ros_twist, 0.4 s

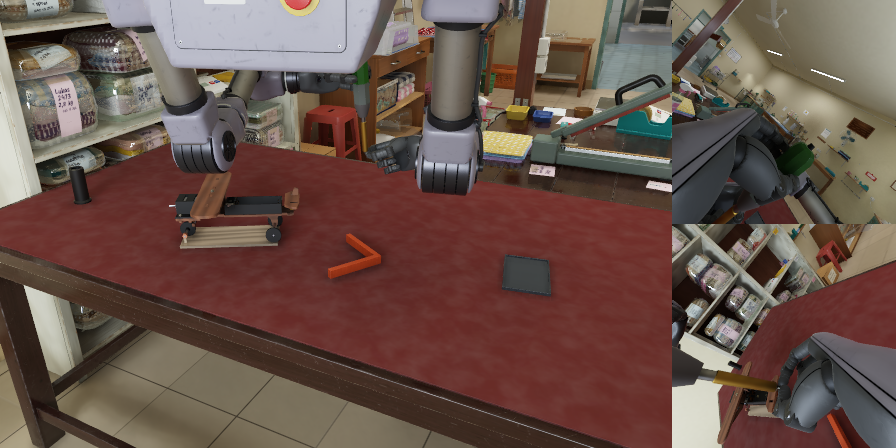R 486 -32 975, -39 90 -22, 90 32 -30, 0, tips 16 39 108, 21 51 109, 5 44 68, -12 41 60, -27 39 55. L 459 -21 1163, -49 -87 -9, -84 50 -22, 27, tips 16 -25 124, 22 -67 125, 5 -67 125, -12 -66 122, -31 -62 110. Base. Camera -733 -234 1391, 88 20 -43, 21 -98 -1

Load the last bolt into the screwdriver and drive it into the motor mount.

right_twist: {linear: {x: -0.004, y: 0.007, z: 0.004}, angular: {x: 0.25, y: 0.11, z: 0.03}}
right_gripper: {position: 0.000}
right_thumb: {thumb_x: 0.000, thumb_y: 0.000, thumb_z: 0.000}
right_index: {index_x: 0.000, index_y: 0.000, index_z: 0.000}
right_middle: {middle_x: 0.000, middle_y: 0.000, middle_z: 0.000}
right_ring: {ring_x: 0.000, ring_y: 0.000, ring_z: 0.000}
right_little: {little_x: 0.000, little_y: 0.000, little_z: 0.000}
left_twist: {linear: {x: 0.000, y: 0.000, z: 0.000}, angular: {x: 0.00, y: 0.00, z: 0.00}}
left_gripper: {position: 0.012}
left_thumb: {thumb_x: 0.000, thumb_y: 0.000, thumb_z: 0.000}
left_index: {index_x: 0.000, index_y: 0.000, index_z: 0.000}
left_middle: {middle_x: 0.000, middle_y: 0.000, middle_z: 0.000}
left_ring: {ring_x: 0.000, ring_y: 0.000, ring_z: 0.000}
left_little: {little_x: 0.000, little_y: 0.000, little_z: 0.000}
cmd_vel: {linear: {x: 0.000, y: 0.000}, angular: {z: 0.000}}
